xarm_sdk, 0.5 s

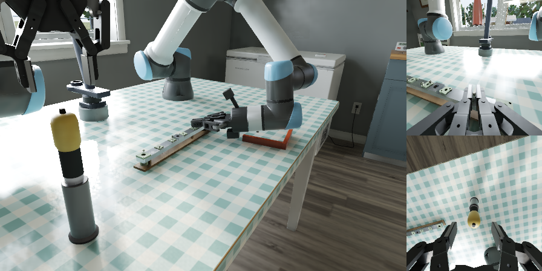R 508 -393 277, -1 0 -100, -26 -97 0, 63. L 409 79 50, -91 -37 -17, -37 93 -2, 6. Camera 843 -585 342, -49 78 -39, 84 54 3
right.set_servo_cartesian([507.7, -392.5, 276.5, -179.9, 0.3, -15.2])
right.set_gripper_position(622)
left.set_servo_cartesian([408.9, 79.3, 49.7, -173.5, -80.1, -164.6])
left.set_gripper_position(60)

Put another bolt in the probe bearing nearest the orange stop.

right.set_servo_cartesian([507.7, -392.6, 276.5, -179.8, 0.5, -15.2])
left.set_servo_cartesian([409.4, 78.3, 49.7, -173.9, -80.1, -164.3])
left.set_gripper_position(201)
